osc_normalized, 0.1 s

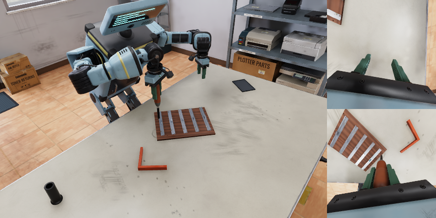R 517 -167 264, -1 0 -100, 25 -97 -1, 31. L 425 330 132, -1 0 -100, -86 51 0, 60. Base. Camera 1190 -808 851, -57 58 -59, 74 67 -5

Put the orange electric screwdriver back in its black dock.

[-0.018, -0.136, 0.002, 0.000, 0.000, 0.000, 1.00, 0.000, 0.000, 0.000, 0.000, 0.000, 0.000, -0.08, 0.000, 0.000, 0.000]
